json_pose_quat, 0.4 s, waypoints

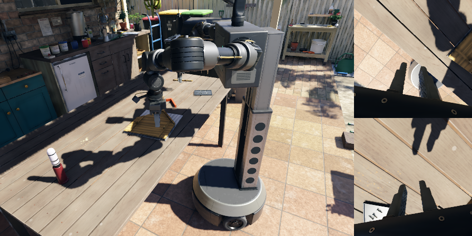R 341 -593 82, 0 1 -100, 36 -93 0, 25. L 468 328 239, 0 0 -100, 0 -100 0, 25. Base. Camera 375 1177 767, 0 -86 -51, -100 2 -4
{"right": {"position": [0.341, -0.593, 0.082], "rotation": [0.002, -0.983, -0.184, -0.001], "gripper": 0.025}, "left": {"position": [0.468, 0.328, 0.239], "rotation": [0.002, 1.000, -0.001, 0.001], "gripper": 0.025}, "base": [0.000, 0.000, 0.000]}

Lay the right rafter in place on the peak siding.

{"right": {"position": [0.316, -0.754, 0.083], "rotation": [-0.001, -0.998, 0.060, 0.003]}}
